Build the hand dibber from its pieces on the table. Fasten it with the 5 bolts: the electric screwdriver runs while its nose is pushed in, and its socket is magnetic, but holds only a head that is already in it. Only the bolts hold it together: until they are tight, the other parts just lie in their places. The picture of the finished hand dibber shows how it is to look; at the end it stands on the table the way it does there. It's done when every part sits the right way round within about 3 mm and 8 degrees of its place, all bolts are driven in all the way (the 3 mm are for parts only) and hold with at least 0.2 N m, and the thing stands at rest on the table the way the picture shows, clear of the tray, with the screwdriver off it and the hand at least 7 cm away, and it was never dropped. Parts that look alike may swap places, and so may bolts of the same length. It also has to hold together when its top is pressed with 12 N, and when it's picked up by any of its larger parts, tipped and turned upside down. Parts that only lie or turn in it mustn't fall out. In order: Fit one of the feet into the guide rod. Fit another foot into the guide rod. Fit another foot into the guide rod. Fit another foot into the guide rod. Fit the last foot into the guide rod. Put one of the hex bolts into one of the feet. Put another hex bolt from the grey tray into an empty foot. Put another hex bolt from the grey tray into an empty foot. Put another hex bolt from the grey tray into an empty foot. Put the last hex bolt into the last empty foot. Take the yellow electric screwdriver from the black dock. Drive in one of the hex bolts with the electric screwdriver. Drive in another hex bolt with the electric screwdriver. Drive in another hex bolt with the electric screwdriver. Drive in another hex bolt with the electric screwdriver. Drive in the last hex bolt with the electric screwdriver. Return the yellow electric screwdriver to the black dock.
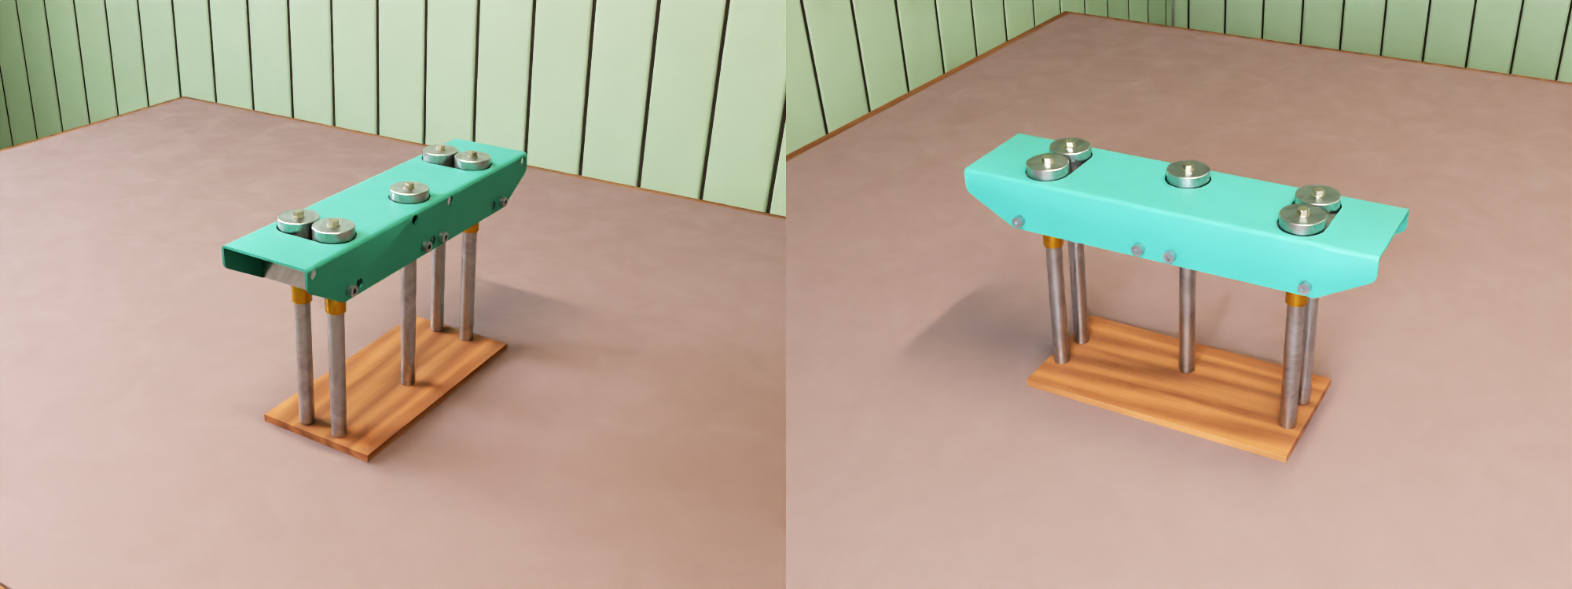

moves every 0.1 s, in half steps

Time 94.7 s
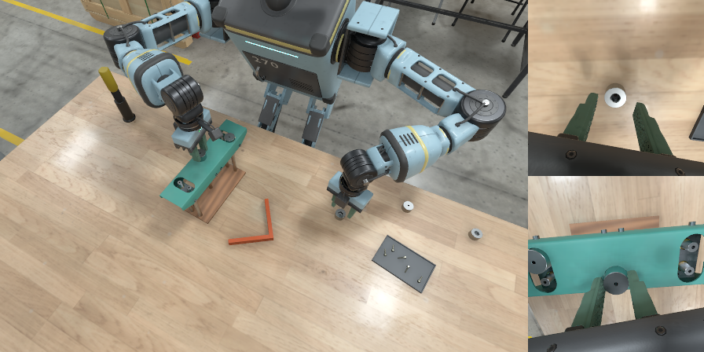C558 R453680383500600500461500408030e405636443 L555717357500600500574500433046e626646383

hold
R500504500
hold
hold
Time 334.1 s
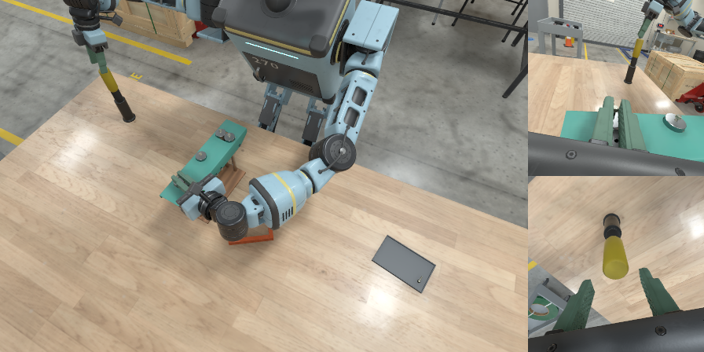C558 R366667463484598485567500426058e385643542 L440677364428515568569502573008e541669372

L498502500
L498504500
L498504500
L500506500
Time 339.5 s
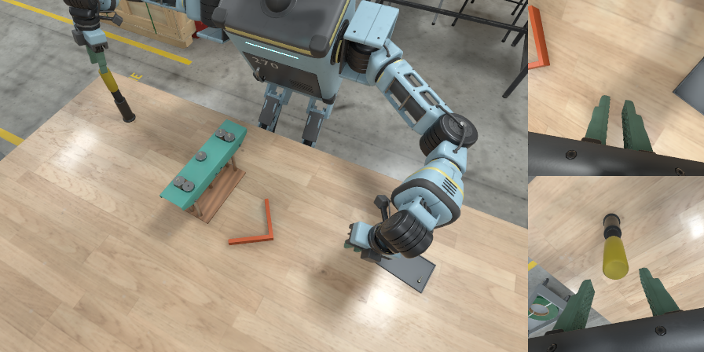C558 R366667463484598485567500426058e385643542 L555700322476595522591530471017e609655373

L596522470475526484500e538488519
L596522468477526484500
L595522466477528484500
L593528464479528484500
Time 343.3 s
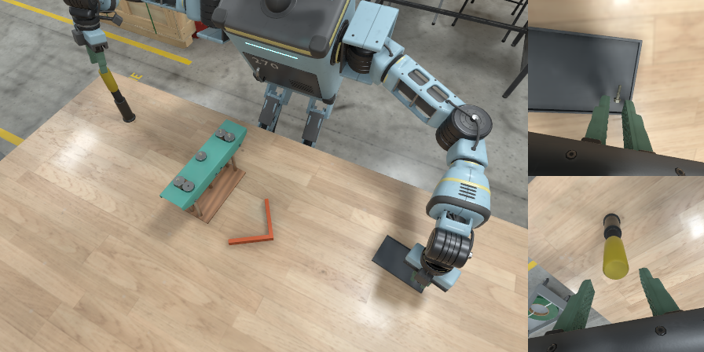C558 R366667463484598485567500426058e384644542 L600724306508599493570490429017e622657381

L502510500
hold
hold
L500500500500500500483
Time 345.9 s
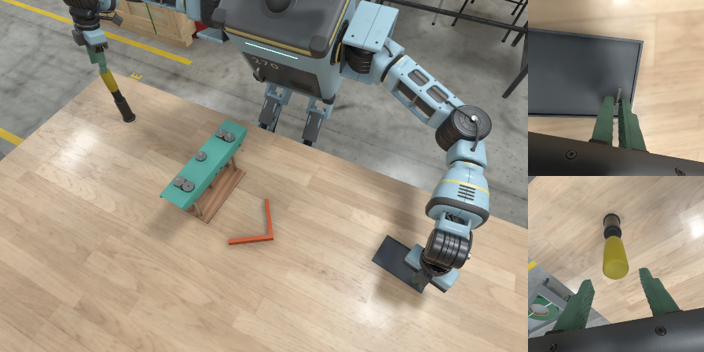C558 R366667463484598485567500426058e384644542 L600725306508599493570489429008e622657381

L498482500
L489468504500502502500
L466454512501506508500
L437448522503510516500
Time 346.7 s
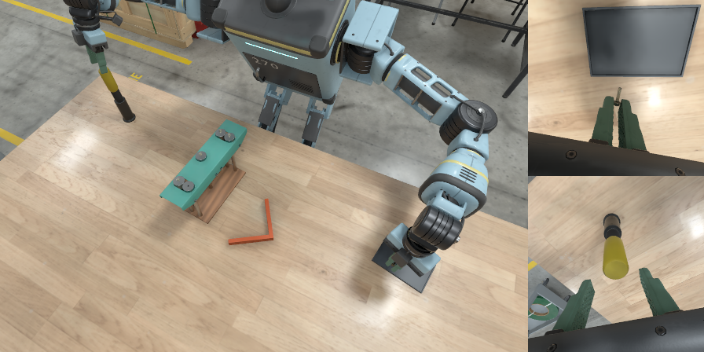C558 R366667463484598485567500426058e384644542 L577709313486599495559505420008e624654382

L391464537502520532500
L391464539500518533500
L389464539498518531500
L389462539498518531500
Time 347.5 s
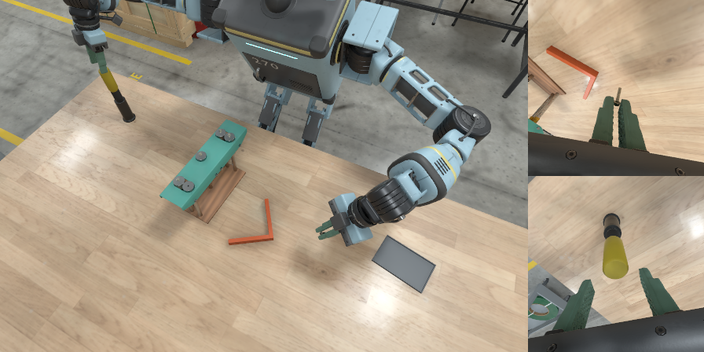C558 R366667463484598485567500426058e384644541 L530693329443582502528522406008e619655379

L394468540494516532500
L393466538492516532500
L395464536492514532500e466516482
L397464536492514532500
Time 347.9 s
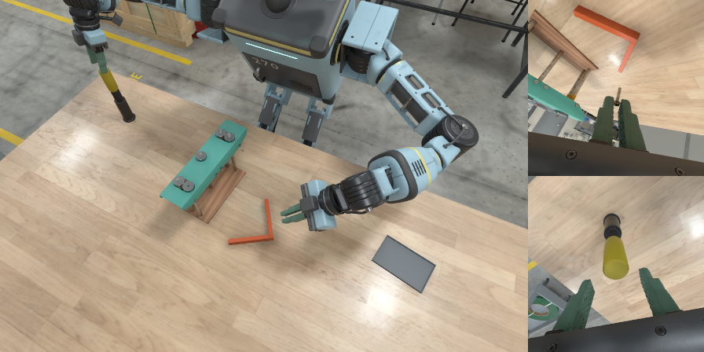C558 R366667463484598485567500426058e384644541 L507686338426567505512521403008e612660375

L395464536490512532500
L395466536490512532500
L397466536490512532500e448526483
L396466534490510532500
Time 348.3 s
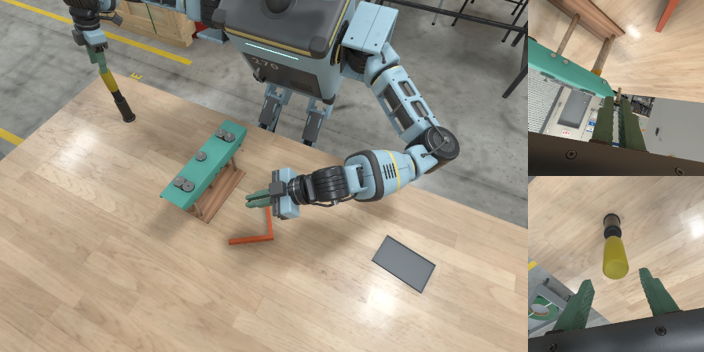C558 R366667463484598485567500426058e384644541 L484678345413548509498515401008e602665371

L394464534488508533500
L395466536488508533500
L393470538488506535500e424536494
L395480536487504531500
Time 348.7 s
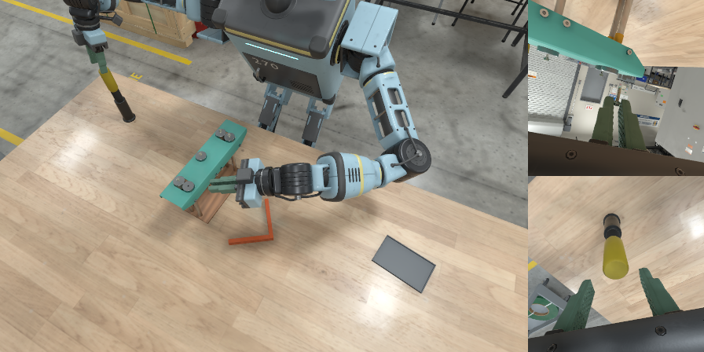C558 R366667463484598485567500426058e384644541 L461671353404527511489505401008e586672369

L407496534490504522500
L430512527495502515500
L466524514
L493526503
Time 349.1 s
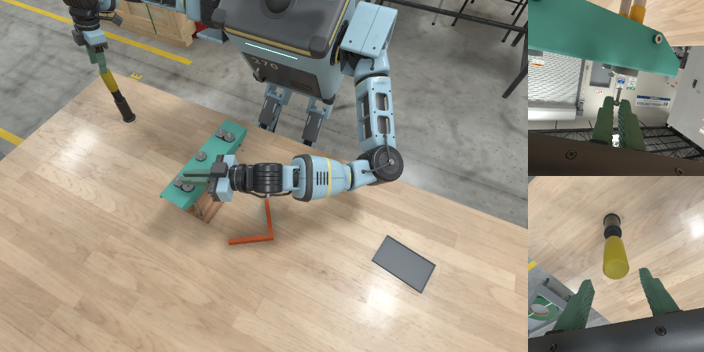C558 R366668463484598485567500426058e384644541 L446672359402515512487499401008e574679370

L502514500
hold
hold
hold
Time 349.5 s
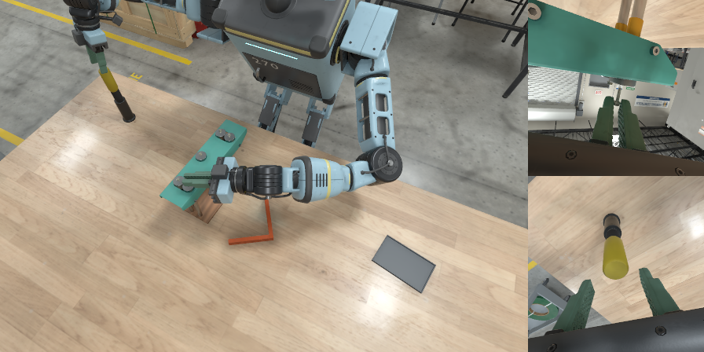C558 R366667463484598485567500426058e384644541 L446674359402515512488499401008e574680371

hold
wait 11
L502504500
L502508500
L502508500498500500500
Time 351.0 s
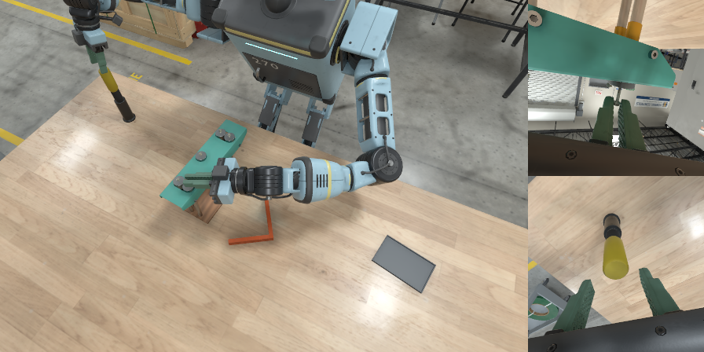C558 R366667463484598485567500426058e384644541 L447675359402516512488499401008e574681371

L502506500
L502504500
hold
L500502500
L498504500
L496504501
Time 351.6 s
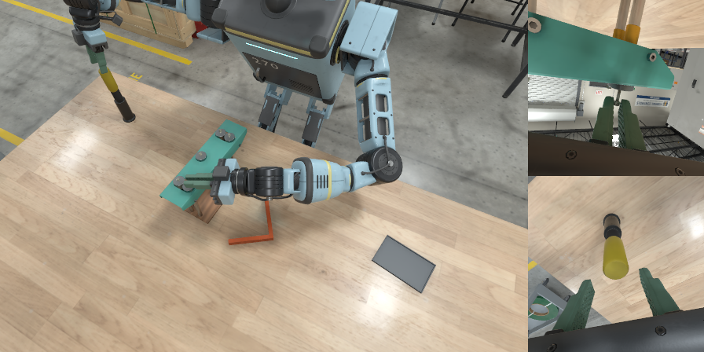C558 R366667463484598485567500426058e384644541 L447676359402515512488498401008e574682371

L496504501
L496504499
L500502498
hold
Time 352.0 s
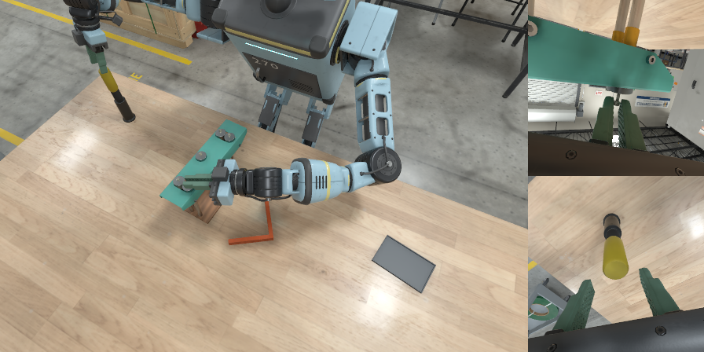C558 R366667463484598485567500426058e384644541 L446676359402516512488498401008e574682371

L504500499
L502500502
L501500504
L498502502e500492498
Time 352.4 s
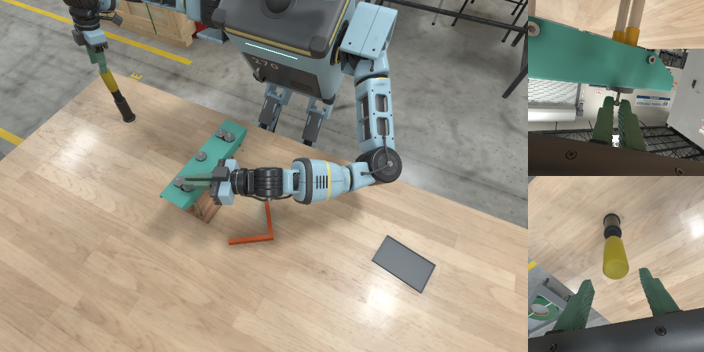C558 R366667463484598485567500426058e384644541 L447676359402515512488498401008e574682371

L498502500
L500502500
L500506500
L502508500
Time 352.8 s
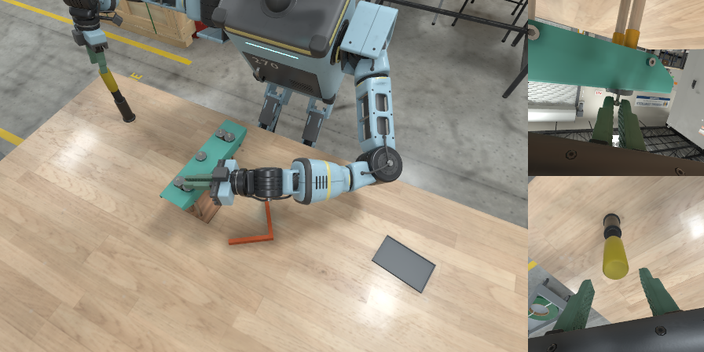C558 R366667463484598485567500426058e385643542 L446677359402515512488498401008e574681371

L502508500
L500506500
hold
hold
hold
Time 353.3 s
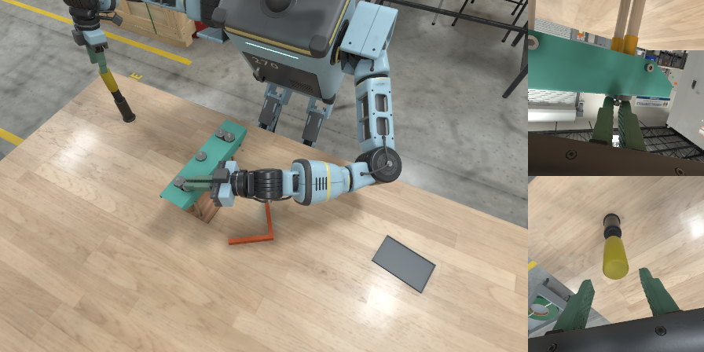C558 R366667463484598485567500426058e385643542 L447678359402515512488498401008e574682372

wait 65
R500502500
R500508500
R500518500
R502530498
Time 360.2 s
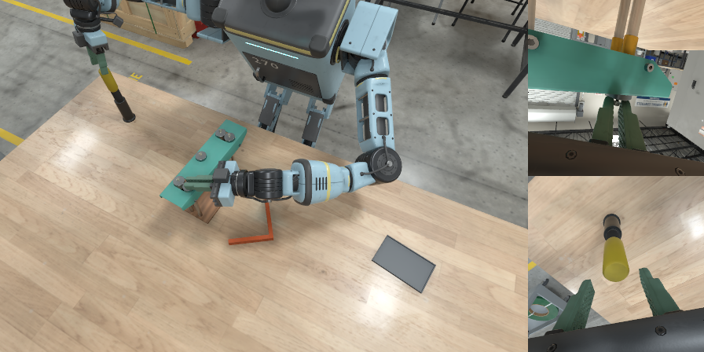C558 R366669463484598485567500426058e385644542 L447678359402515512488498401008e574682372

R504540497
R504546499
R502548502
R502546500
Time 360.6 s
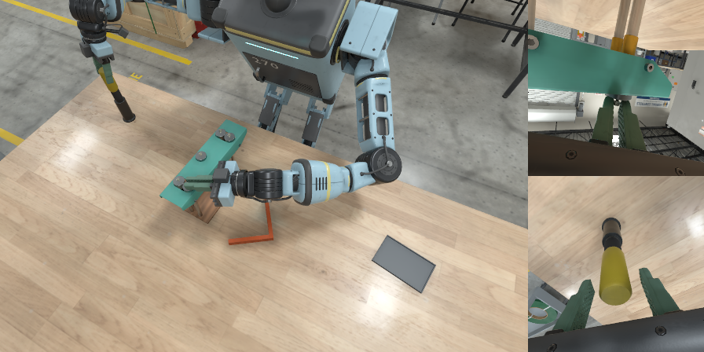C558 R366679462484598485567500426058e386645545 L447678359402515512488498401008e574682372

R502544500
R500536500
R500524502
R500512502
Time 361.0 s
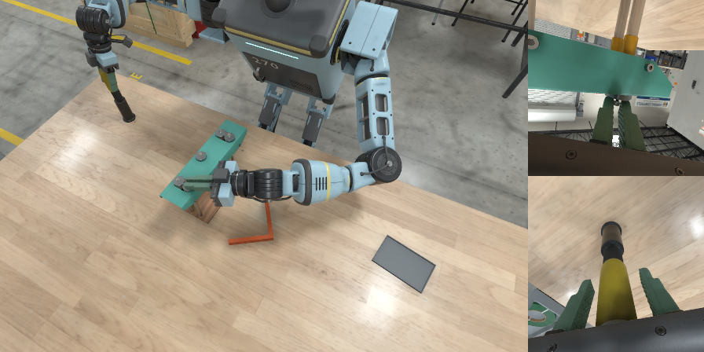C558 R366686462484598485567500426058e387645546 L446678359402515512488498401008e574682372

hold
hold
R500500498500500500460
R500500498500500500460
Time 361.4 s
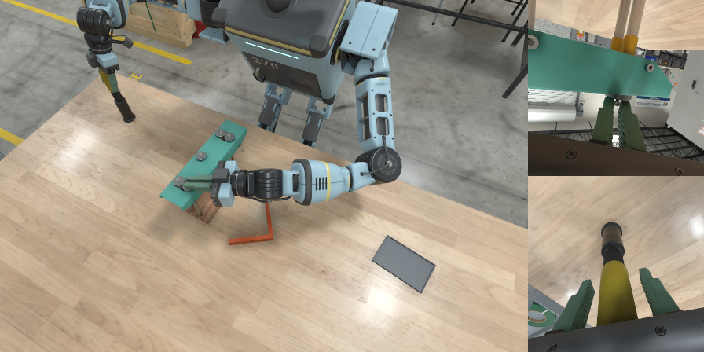C558 R366687462484598485567500426056e387645546 L447678359402515512488498401008e574682372

R500500500500500500460
hold
hold
hold
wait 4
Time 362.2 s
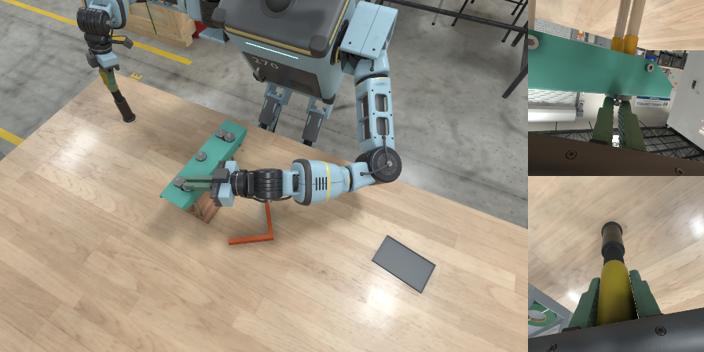C558 R366687462484598485567500426035e387645546 L446678359402515512488498401008e574682372

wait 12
L500500500500500500514
L500500500500500500509
hold
hold
hold
hold
L502500500
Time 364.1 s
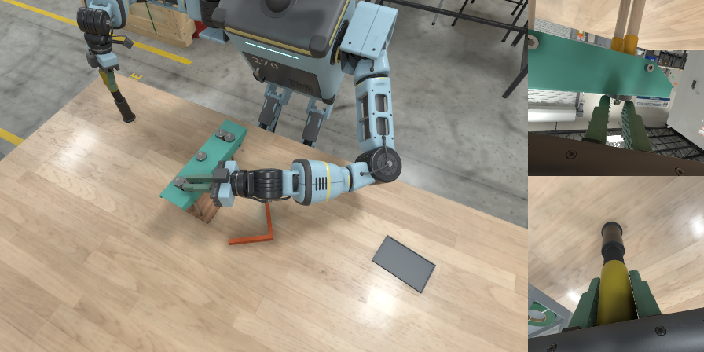C558 R366687462484598485567500426035e387645546 L446678359402515512488498401017e574682372

R500492500 L508494499
R500480500 L520486496
R500460498 L542476496499500494500
R500444498 L569472497500500488500
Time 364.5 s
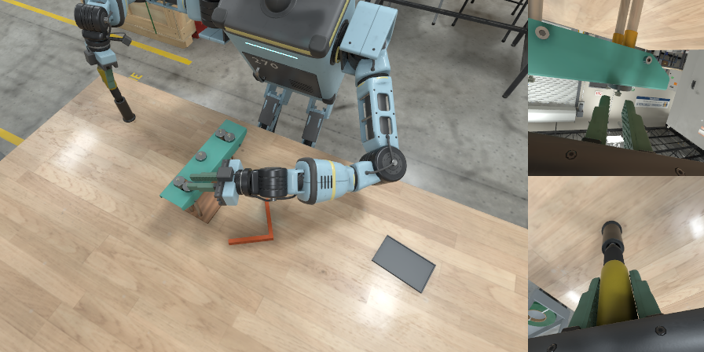C558 R366683462484598485567500426035e386645545 L451676358402517512488498401017e578680371

R500424500 L591472497498500480500
R498406498 L606476499497500474500e589438496
R504400489 L612480500497502472500
R516404477500496500500 L612484500496502470500
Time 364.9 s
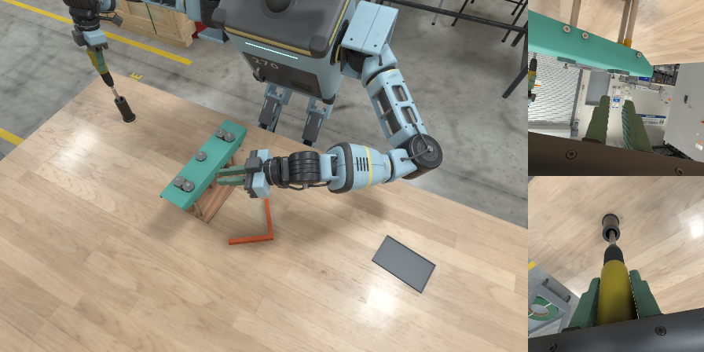C558 R366665462484598485567500426035e384643540 L472670358406534511488498401017e597668370

R532418455500492500500 L612486500496502470500
R547440434500490500500e478464427 L612488500496500470500e576448525
R556456420500488500500 L612490500496500470500
R560462416500488500500 L614488499496502470500
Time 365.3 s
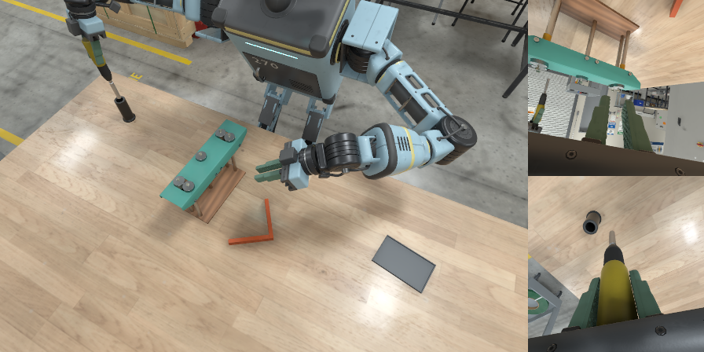C558 R375651449485598484572500431035e379636524 L496667358416553509488498401017e614658376

R562470415500488500500 L616486499498502470500
R564474417500486500500 L616484501498502470500
R564474417500486500500e503464416 L612486501496502470500
R562476415500486500500 L604486503497500474500e548466538
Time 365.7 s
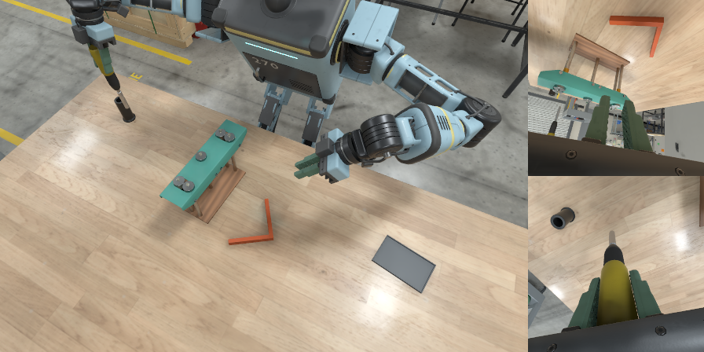C558 R389645431487598484579500439035e378628505 L521665358429570508487498401017e626651384

R562476415498488500500 L580490503499500482500
R563478415498488500500e519458419 L553490500
R564480417500486500500e527452424 L526496499
R564482417500486500500
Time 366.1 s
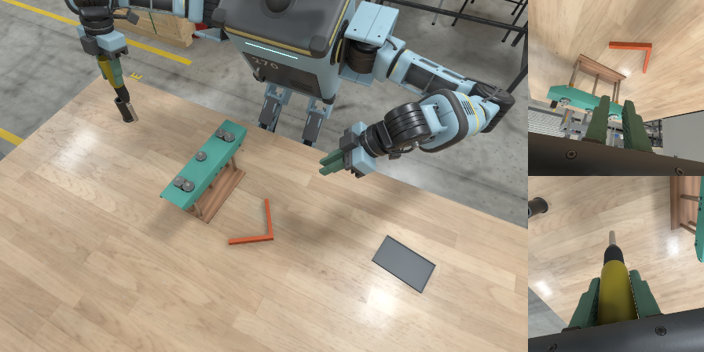C558 R402640413489598482584500446035e382620487 L533662358435576507487499401017e632646390

R564484417500488500500
R563480415498488500500 L500498500
R562480417498486500500e547474422
R560480418498486500500
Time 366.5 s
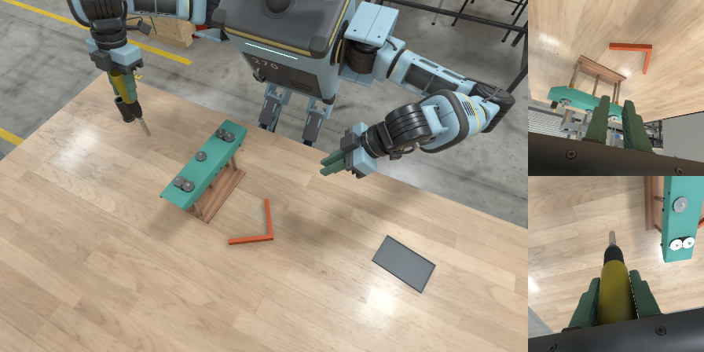C558 R416637395491598481589500455035e391614469 L533663358435576508487499401017e632646390

R560480418498486500500
R562484419500488500500
R564486417498488500500
R565488415498486500500
